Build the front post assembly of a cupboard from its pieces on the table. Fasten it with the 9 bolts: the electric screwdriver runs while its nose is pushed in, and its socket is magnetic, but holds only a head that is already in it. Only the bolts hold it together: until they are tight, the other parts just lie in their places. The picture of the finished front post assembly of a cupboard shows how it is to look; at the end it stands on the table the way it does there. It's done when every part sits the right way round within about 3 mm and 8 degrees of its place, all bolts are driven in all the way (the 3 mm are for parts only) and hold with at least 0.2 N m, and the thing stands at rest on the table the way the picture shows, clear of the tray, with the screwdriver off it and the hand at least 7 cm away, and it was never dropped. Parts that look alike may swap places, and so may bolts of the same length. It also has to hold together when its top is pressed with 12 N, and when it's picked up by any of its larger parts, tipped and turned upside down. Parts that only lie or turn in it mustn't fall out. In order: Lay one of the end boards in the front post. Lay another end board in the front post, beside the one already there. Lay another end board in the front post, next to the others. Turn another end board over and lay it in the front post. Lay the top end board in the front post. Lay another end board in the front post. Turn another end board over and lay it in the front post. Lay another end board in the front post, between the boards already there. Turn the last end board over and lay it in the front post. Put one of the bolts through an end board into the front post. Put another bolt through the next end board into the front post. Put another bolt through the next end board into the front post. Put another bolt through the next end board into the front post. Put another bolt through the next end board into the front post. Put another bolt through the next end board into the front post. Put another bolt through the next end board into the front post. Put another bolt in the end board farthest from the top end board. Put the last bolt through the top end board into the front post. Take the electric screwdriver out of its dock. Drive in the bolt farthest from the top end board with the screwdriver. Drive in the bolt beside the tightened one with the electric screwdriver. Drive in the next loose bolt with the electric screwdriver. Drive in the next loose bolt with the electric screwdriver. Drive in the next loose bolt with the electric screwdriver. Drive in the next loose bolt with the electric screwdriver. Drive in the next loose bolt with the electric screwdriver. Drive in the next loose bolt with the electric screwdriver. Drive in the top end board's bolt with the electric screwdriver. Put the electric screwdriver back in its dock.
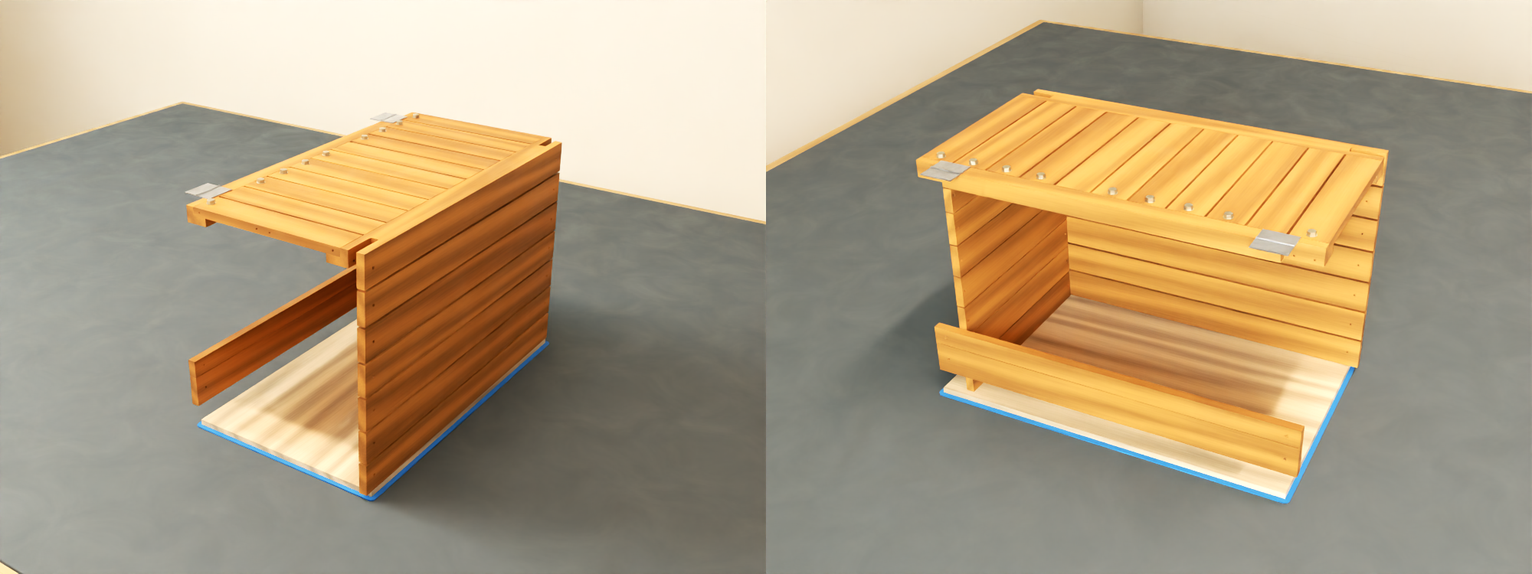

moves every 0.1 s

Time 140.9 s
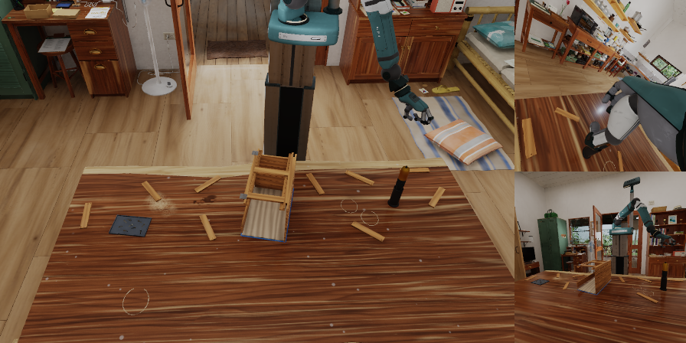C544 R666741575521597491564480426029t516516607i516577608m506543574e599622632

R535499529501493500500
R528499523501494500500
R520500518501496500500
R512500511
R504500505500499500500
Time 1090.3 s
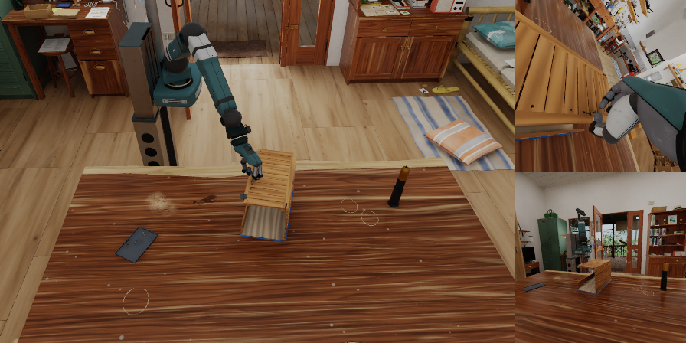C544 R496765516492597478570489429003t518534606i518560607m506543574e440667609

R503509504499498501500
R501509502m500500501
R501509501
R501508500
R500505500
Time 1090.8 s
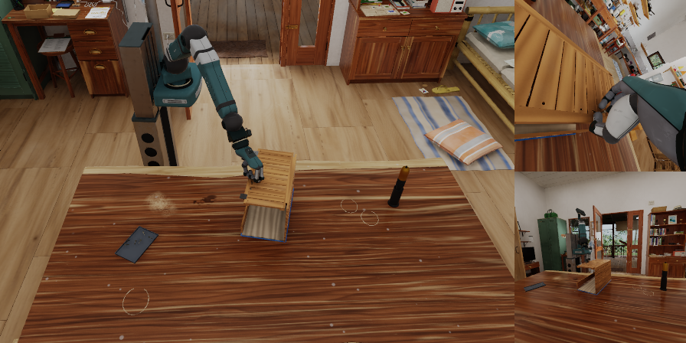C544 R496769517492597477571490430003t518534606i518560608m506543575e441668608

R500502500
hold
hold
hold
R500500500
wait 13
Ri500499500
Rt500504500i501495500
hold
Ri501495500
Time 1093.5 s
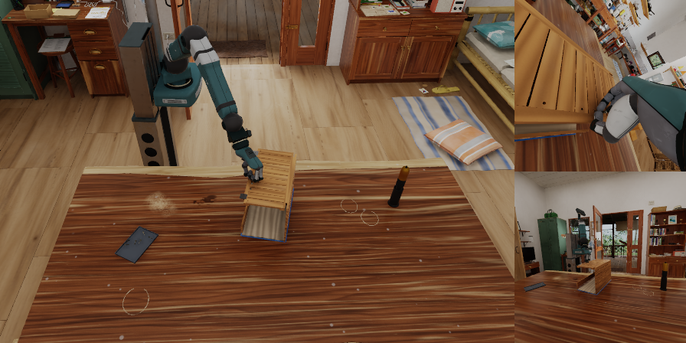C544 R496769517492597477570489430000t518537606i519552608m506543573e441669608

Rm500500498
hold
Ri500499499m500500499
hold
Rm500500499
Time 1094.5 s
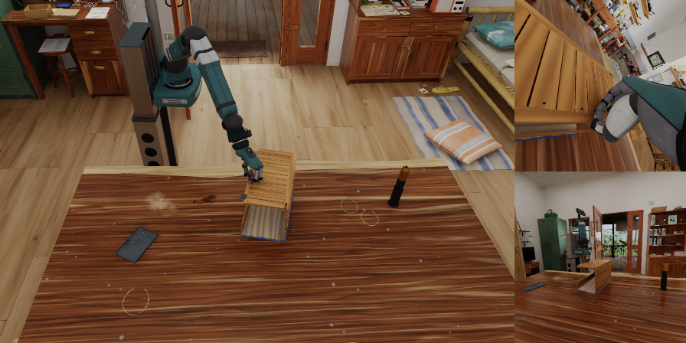C544 R496769517492597477570490430000t518538606i519551607m507544571e441669608

hold
hold
hold
hold
hold
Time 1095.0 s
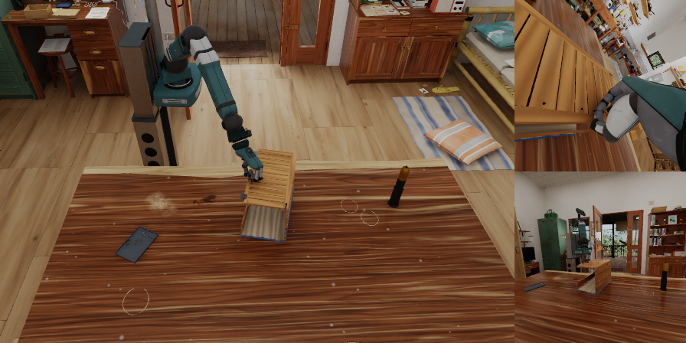C544 R496769517492597477570490430000t518538606i519551607m507544571e441669608

hold
hold
hold
R500499500
R500497500
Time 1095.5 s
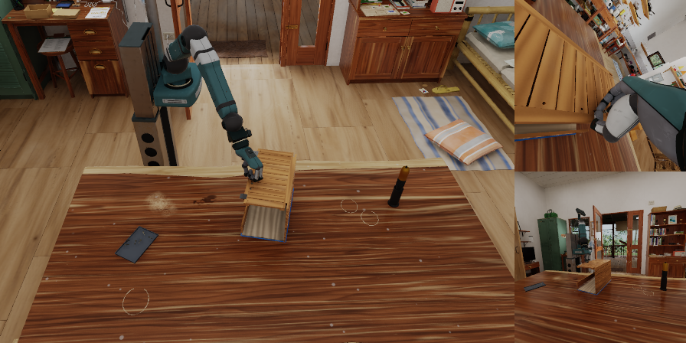C544 R496769517492597477570490430000t518538606i519551607m507544571e441669608

R500495501
R500494501m500500501
R500493501
R500494500
R500496500
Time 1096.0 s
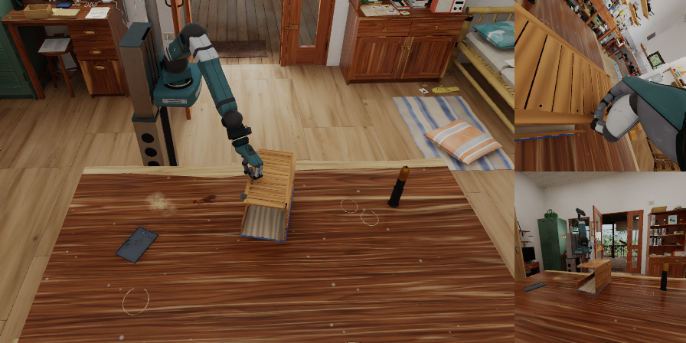C544 R496766517492597477571490430000t518538606i519551607m507543572e441667609

hold
hold
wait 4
R497496497
R494491494500501500500
R493489493
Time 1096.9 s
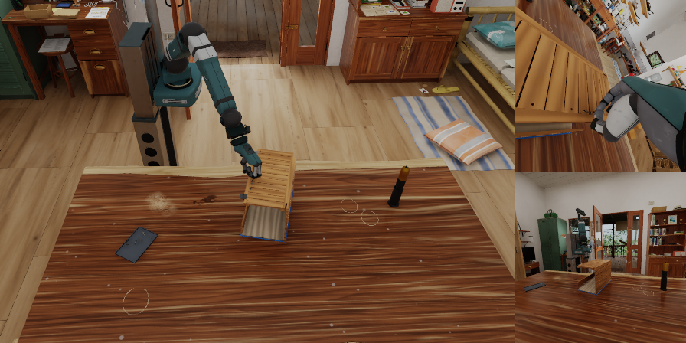C544 R495763516491597477570490429000t518538606i519551607m507543572e440666609

R494490493500501500500
R496493495
hold
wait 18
Rt500502499i500499499
R500499500i500498499m500500498
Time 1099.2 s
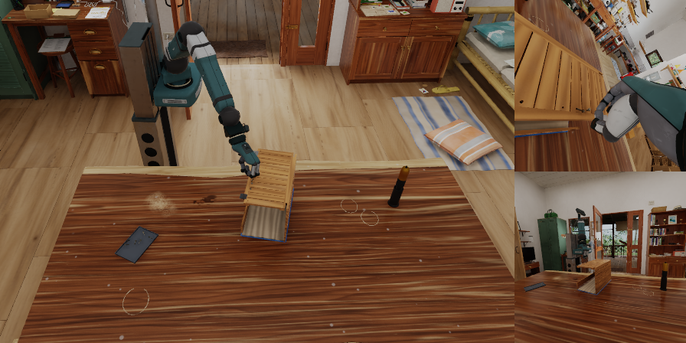C544 R493761514491597477569490429000t518539606i519550607m507543572e439666609

Rt500502499m500500497
R500499500t500500499i500502500m500500499
Rt500496500i499507501m500500502
Rt500494501i499510501m500500504
Ri499508501
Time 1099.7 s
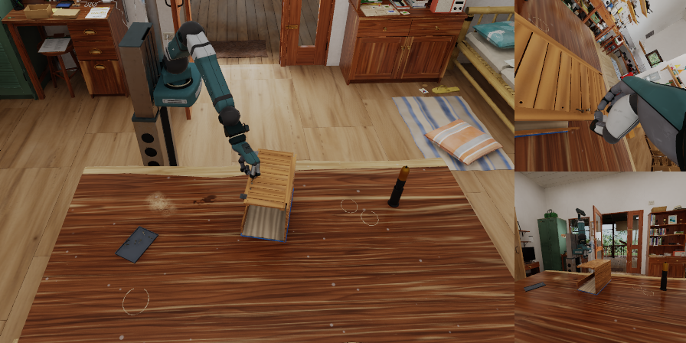C544 R493761514491597477569490429001t518535606i519558608m507543573e439666609

hold
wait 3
R500501501
R500502501
hold
hold
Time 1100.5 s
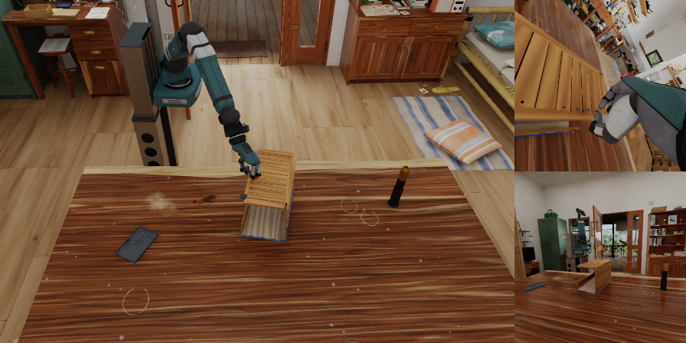C544 R493761514491597477569490429004t518533607i518560608m507544574e439666609

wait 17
R501501501500501499500
R505506504502502498500
R508510506503502497500
R507511506502502498500
R504510504501501499500
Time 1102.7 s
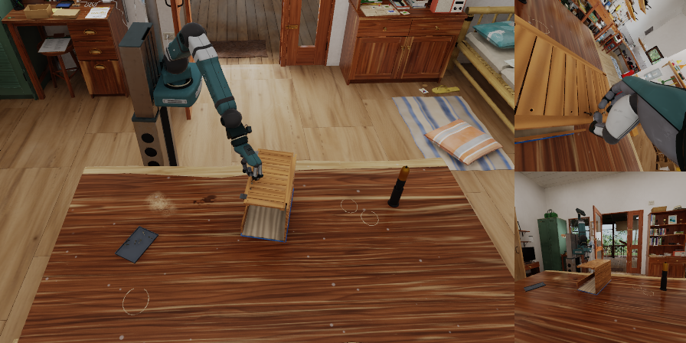C544 R496765516493598480567490426004t518533607i518560608m507544574e440667609

R502509502
R501509501
R501509501
R500507501
R500504500
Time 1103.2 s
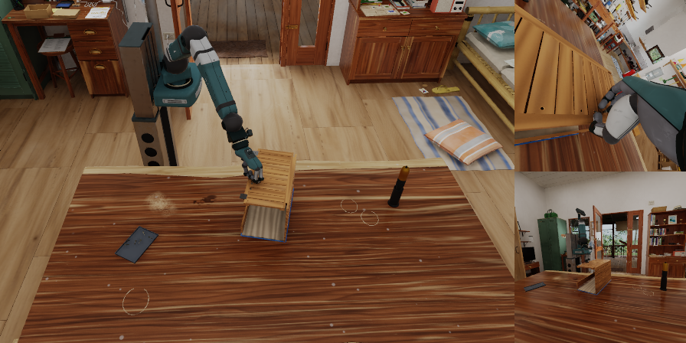C544 R496769517494598480567489426003t518534606i518560608m507544574e441669608

hold
hold
hold
Rt500500501
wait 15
Rt500504500i501495500
hold
Ri500495500
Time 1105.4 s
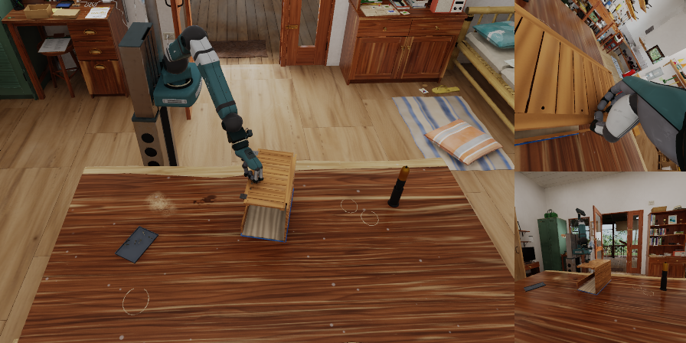C544 R496770517494598480567489426000t518537606i519556608m507544574e441669608

Rt500502500i500495499
Ri500495499
Rt500502500
Rt500503500i500498500
Rt500501500i500500501
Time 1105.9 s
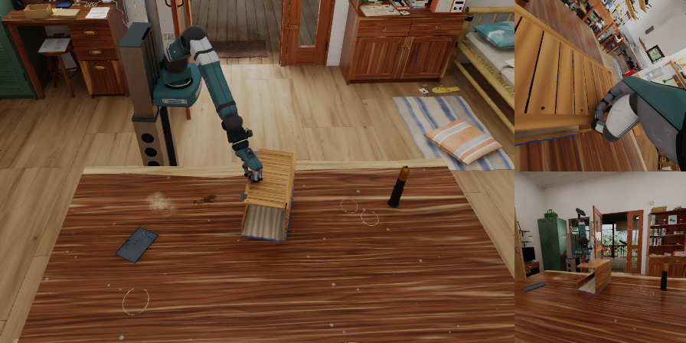C544 R497770517494598480567489426000t518539606i519552608m507544574e441669608

Ri500499500
Rt500499499m500500498
Rt500500499i500498499
hold
Rt500501500
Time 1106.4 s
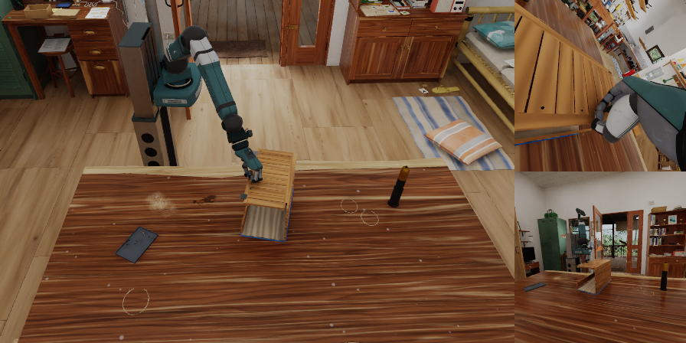C544 R496770517494598480567489426000t517539606i519551607m507544572e441669608

Rm500500499
hold
hold
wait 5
R500500500
R500499501
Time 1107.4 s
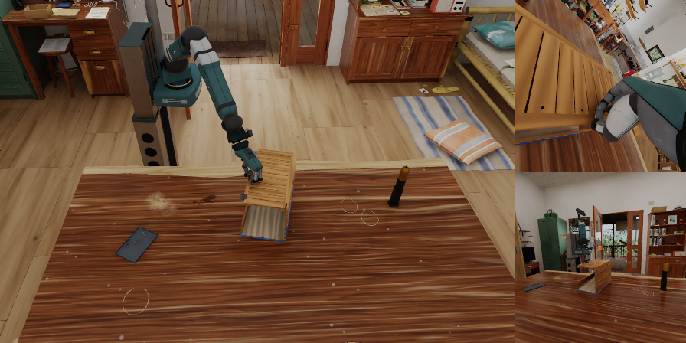C544 R496770517494598480567489426000t517539606i519551608m507544571e441669608

R500498501
R500497500
R499497500
R499496500
R499495500m500500501
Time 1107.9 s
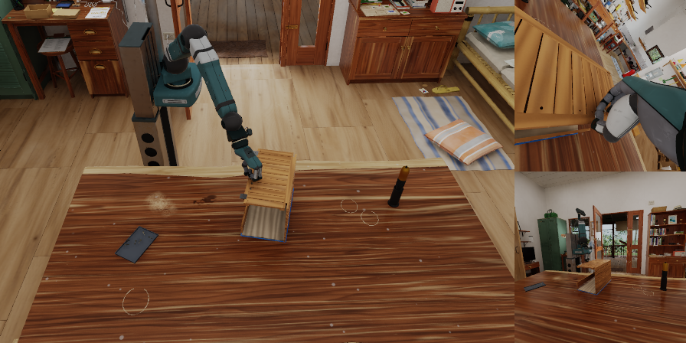C544 R496768517494598480567489426000t517539606i519551608m507544571e441668608

R500494500
R500494499
hold
R500499500
hold
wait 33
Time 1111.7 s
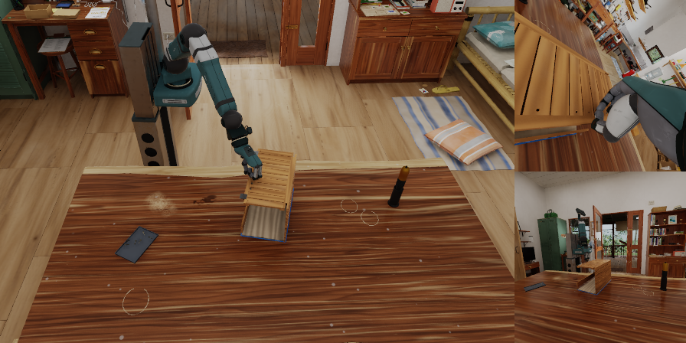C544 R496766517494598480567489426000t517539606i519551608m507544572e441667609

Ri500499500
R494500502501502499500
R485500504502505498500
R476500505503507497500
R470502506504509497500
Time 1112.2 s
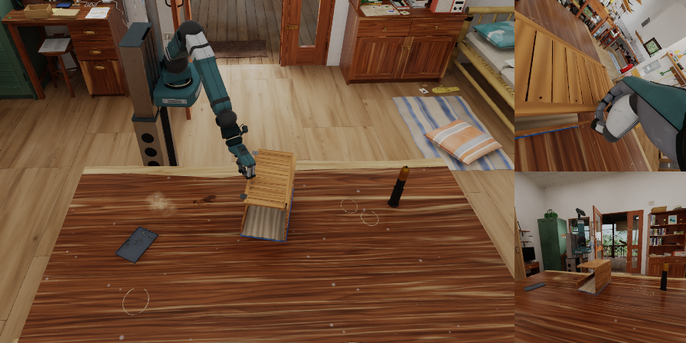C544 R489766519496599484560490421000t517539606i519551608m507544572e438665610

R464509508505511497500
R460519511505512496500
R463528510504511497500
R470536508504509498500
R479542505503507498500
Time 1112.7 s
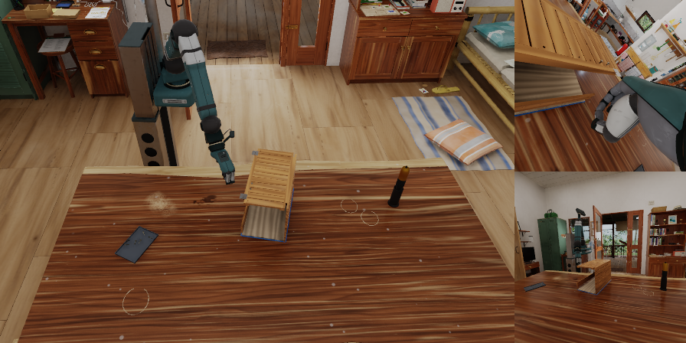C544 R472780525500600492543493410000t517539606i519551608m507544572e432664608

R485545503502505499500
R488547503501503499500
R489547504501503499500
R490544504501503499500
R492539503500502499500
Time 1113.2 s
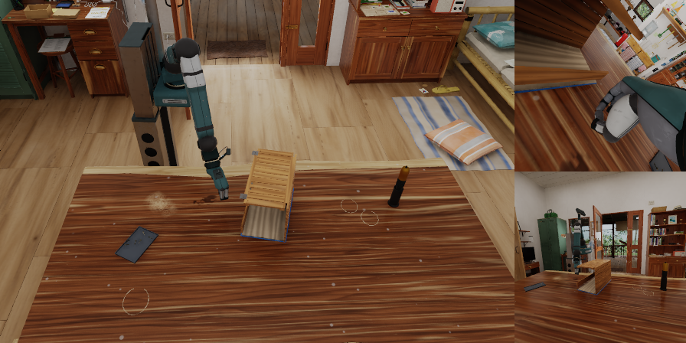C544 R466804527501600494537494407000t517539606i519551608m507544572e434677598

R494532503500502499500
R496526502
R498519501
R499513500
R499510500500501500500
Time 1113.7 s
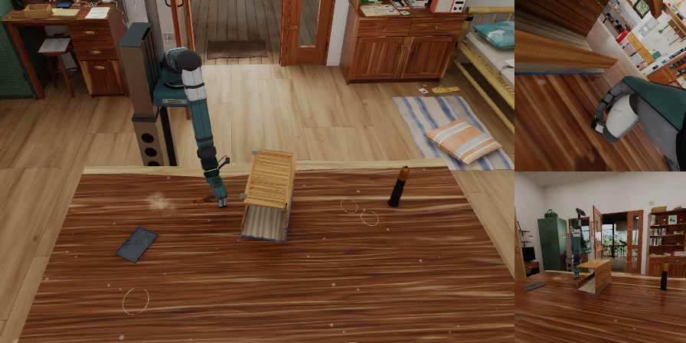C544 R465816527502600495536494407000t517539606i519551608m507544572e435686593

R499508500
R499508500
R500507500
R500507500500500500500
R500507500
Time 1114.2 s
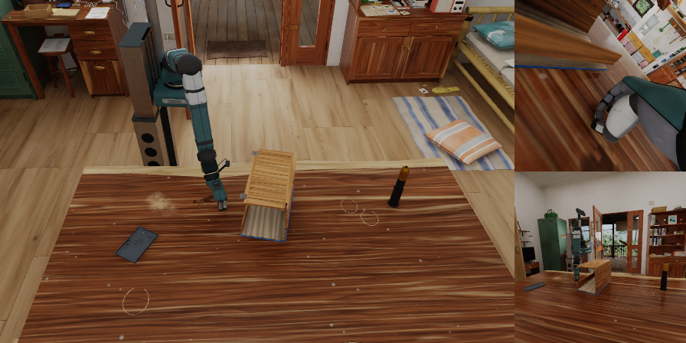C544 R464820527502600495535495407000t517539606i519551608m507544572e436689591

R500505500
hold
hold
hold
hold
